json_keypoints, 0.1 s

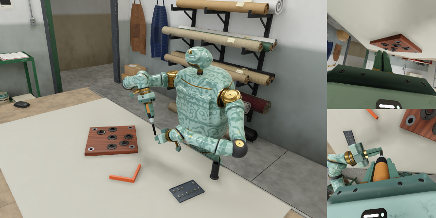R 453 -54 245, 1 41 -91, 0 -91 -41, 31. L 453 15 119, 0 -84 -54, 100 0 0, 3. Base. Camera 1249 939 863, -61 -68 -42, -75 66 4
{"right": {"points": [451.5, -103.8, 353.8, 452.9, -30.9, 255.2, 452.8, -77.4, 234.0]}, "left": {"points": [454.0, 115.8, 183.0, 464.7, 14.5, 118.5, 442.2, 14.6, 118.6]}, "base": [0.0, 0.0, 0.000]}

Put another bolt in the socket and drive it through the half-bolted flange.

{"right": {"points": [452.0, -101.4, 349.8, 453.3, -42.4, 244.8, 453.2, -60.9, 236.4]}, "left": {"points": [454.0, 115.8, 183.0, 463.6, 14.5, 118.5, 443.3, 14.6, 118.6]}}
